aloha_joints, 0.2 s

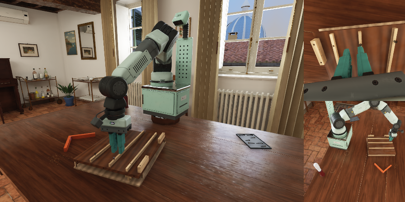R joints -36 67 -37 76 45 52 149, 564 131 96, 0 1 -100, 33 -94 -1, 17. Camera 928 534 406, -80 -55 -24, -57 82 -1
[-0.631, 1.162, -0.644, 1.329, 0.790, 0.911, 2.597, 0.18]

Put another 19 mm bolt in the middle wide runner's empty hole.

[-0.689, 1.095, -0.606, 1.408, 0.766, 0.894, 2.496, 0.14]
